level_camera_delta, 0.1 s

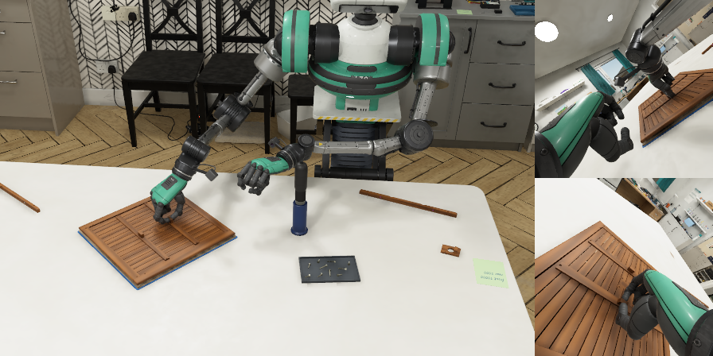R -279 1008 1369, -6 100 0, -77 -4 -64, 0, tips 18 35 106, 19 54 108, 7 45 63, -11 43 56, -22 42 51. L -61 925 1390, -48 73 -48, 60 68 43, 7, tips 17 -31 106, 18 -63 108, 7 -44 74, -10 -40 66, -21 -39 59. Base. Camera 1027, 0 53 85, 100 0 0

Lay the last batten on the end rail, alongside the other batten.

R501500500t501504499i501495497m500500501r500500500l500500500 L500500500500500500501t500500500i500500500m500500500r500500500l500500500
